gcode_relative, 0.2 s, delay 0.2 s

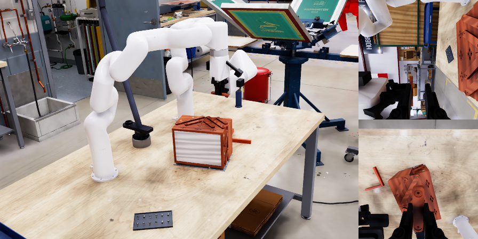R 489 18 382, 0 0 -100, 0 -100 0, 16. L 439 108 348, -7 -99 -8, -1 8 -100, 21. Camera 1299 -1315 907, -57 72 -39, 80 59 -7

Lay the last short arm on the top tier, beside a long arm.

T1 G91 G1 X-23.7 Y2.2 Z-11.3 A-0.2 B-0.1 C6.9 S0.5
T2 G91 G1 X-14.6 Y41.3 Z-3.6 A5.9 B0.5 C-5.6 S62.4
